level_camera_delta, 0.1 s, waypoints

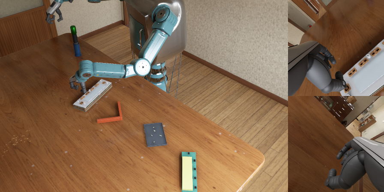R -587 805 1705, 0 100 0, -76 0 -65, 19, tips 17 23 106, 17 70 108, 6 43 74. L -365 961 1187, 1 100 0, 84 0 -54, 14, tips 17 -26 106, 17 -68 108, 7 -44 75. Base. Camera 1044, -1 64 77, 100 1 0

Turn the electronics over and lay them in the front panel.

R500491500500500500501t500500500i500500500m500500499 L501501500500500500501t500500500i500500500m500500499 B500500500
